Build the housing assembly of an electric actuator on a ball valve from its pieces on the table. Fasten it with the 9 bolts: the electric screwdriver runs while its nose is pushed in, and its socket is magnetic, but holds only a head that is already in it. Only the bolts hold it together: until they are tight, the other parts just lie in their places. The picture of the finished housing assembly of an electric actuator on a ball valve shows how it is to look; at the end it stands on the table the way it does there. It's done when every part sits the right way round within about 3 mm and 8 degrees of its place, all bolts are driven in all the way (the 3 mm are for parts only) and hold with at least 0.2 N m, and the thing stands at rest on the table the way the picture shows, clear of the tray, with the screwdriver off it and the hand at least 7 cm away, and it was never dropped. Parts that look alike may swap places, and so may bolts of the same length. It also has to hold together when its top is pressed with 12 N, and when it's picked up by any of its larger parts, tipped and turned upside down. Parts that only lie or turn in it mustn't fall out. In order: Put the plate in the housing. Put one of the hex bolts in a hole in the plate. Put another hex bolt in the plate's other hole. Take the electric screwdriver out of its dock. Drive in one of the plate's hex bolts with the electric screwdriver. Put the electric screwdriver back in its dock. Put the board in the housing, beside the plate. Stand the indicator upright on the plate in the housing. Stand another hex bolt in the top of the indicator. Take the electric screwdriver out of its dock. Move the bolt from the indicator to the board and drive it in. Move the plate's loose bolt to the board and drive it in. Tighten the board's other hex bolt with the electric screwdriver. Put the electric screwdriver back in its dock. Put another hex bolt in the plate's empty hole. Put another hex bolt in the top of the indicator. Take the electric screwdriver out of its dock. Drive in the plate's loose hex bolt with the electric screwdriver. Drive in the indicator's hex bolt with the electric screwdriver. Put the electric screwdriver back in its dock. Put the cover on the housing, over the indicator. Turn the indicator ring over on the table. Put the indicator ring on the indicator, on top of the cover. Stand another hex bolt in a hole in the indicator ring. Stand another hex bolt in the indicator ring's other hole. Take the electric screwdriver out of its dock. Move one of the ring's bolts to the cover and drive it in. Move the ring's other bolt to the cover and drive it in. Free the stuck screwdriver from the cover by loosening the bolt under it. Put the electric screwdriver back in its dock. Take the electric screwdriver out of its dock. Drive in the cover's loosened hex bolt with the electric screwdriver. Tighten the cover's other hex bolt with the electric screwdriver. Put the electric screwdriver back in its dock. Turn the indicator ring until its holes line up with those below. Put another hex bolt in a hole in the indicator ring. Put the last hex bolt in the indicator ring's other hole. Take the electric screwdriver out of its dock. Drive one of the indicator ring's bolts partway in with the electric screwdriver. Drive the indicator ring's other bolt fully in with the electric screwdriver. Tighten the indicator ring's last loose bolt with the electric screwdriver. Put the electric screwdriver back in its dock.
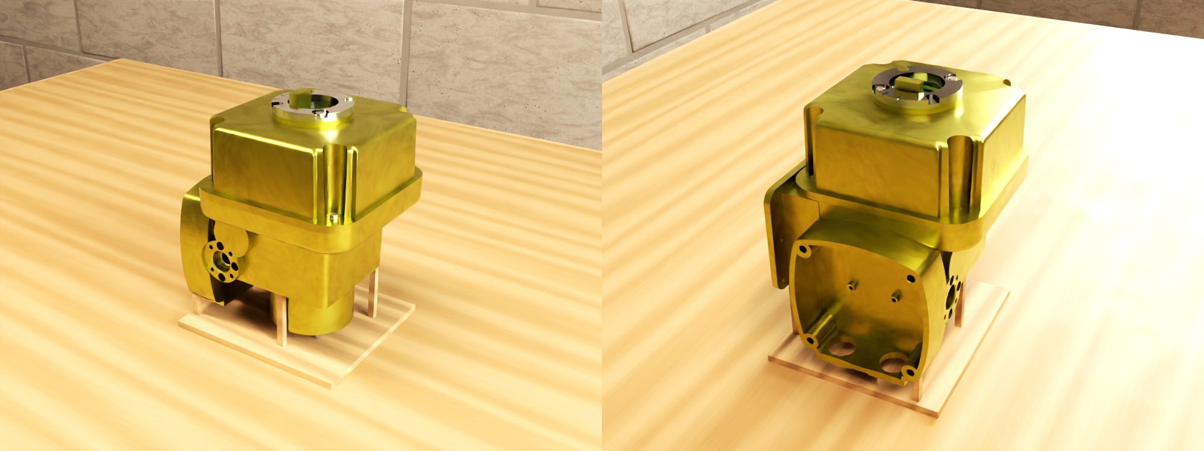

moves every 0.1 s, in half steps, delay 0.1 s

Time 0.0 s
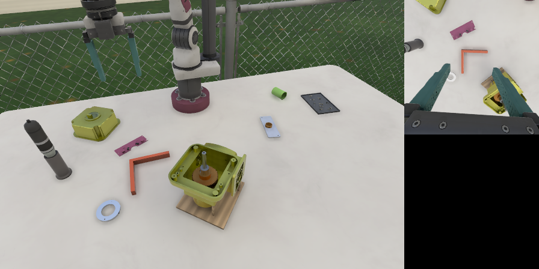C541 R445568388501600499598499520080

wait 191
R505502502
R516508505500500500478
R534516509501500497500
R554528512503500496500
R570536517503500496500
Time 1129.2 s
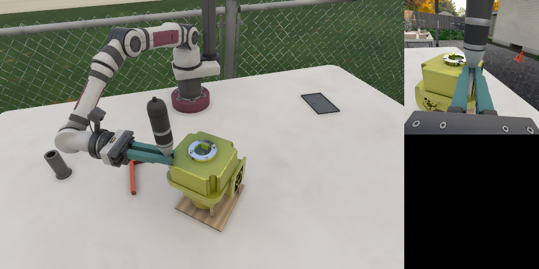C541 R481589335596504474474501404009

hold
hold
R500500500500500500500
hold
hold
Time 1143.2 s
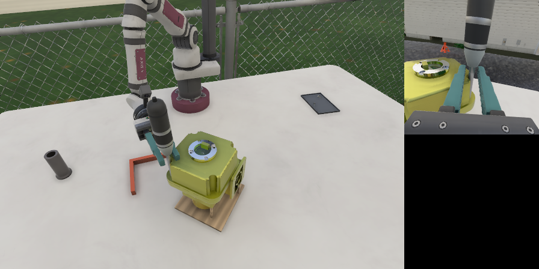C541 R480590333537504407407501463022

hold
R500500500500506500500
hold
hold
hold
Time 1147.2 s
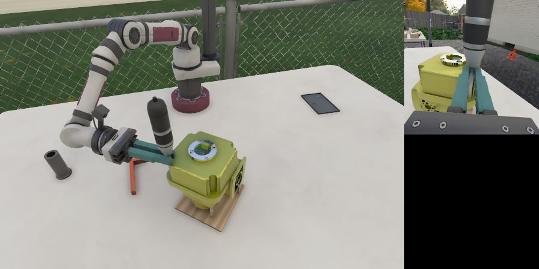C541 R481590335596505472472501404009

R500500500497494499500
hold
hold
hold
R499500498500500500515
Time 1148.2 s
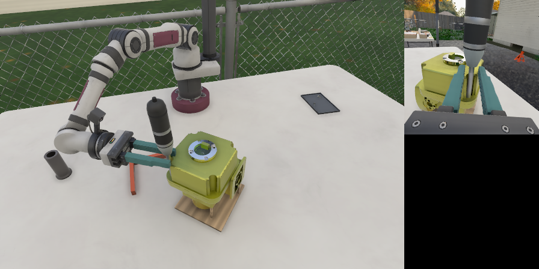C541 R481590335597504474474501403024

hold
hold
hold
hold
hold
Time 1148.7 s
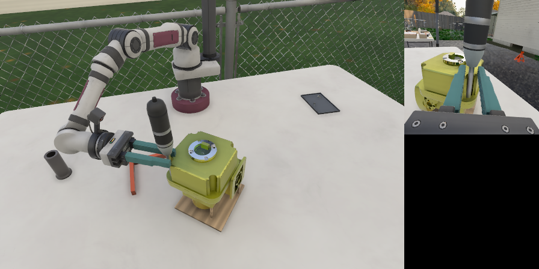C541 R481590335597504474474501403022

hold
hold
hold
hold
hold
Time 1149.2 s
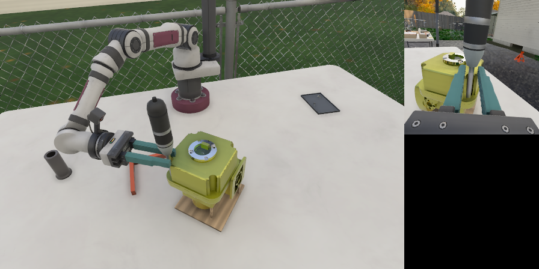C541 R481590335597504474474501403022

hold
R500500500498506501500
R502500499498522501500
R501500497500534500500
R499500498500538500500
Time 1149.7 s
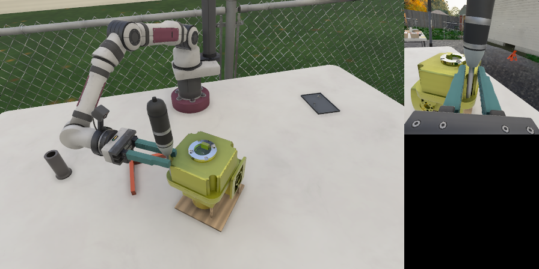C541 R481590334592504461461500408022

R499500498500538500500
R501500497500538500500
R501500497500538500500
R499500498500538500500
R498500496503540501500
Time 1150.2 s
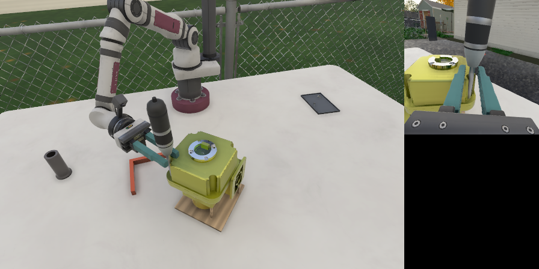C541 R480590334572504431431500428022

R498498496503540501500
R499498498500538500500
R496498497500538500500
R498500496500538500500
R498500496500540500500
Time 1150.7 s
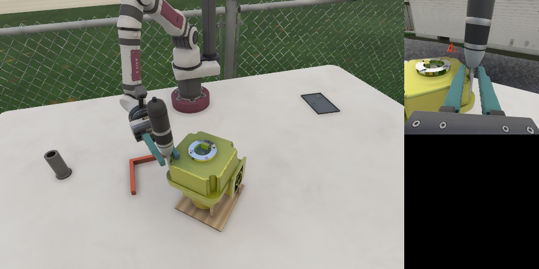C541 R480590333543505410410501457022

R497500499500534500500
R497500499500518500500
R499500498500506500500
hold
R500500500
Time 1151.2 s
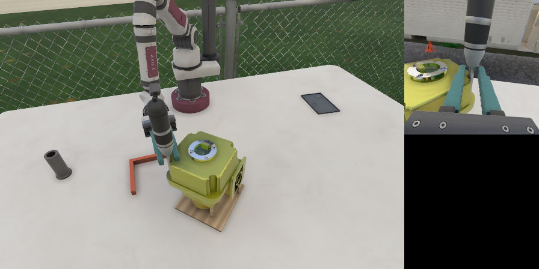C541 R479590333528505404404500472022

hold
hold
hold
hold
hold
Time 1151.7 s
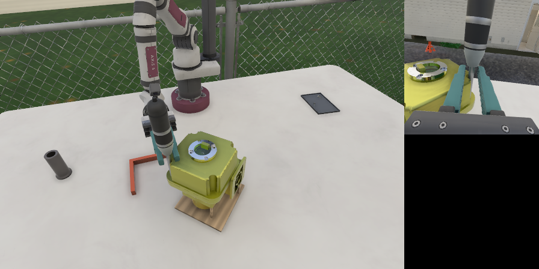C541 R479590333528505404404500472022

hold
hold
hold
R500500500500500500478
hold
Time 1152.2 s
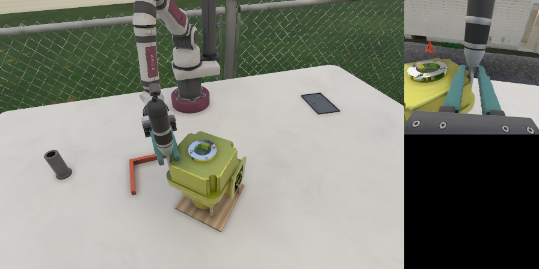C541 R479590333528505404404500472022

hold
hold
hold
hold
hold
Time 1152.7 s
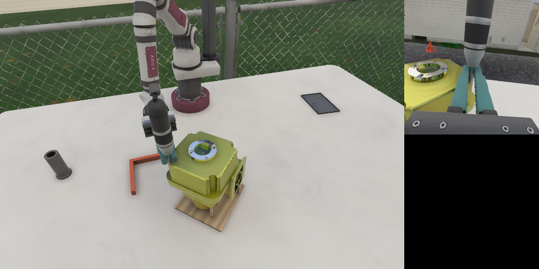C541 R479590333529505404404501471010

hold
hold
hold
hold
hold
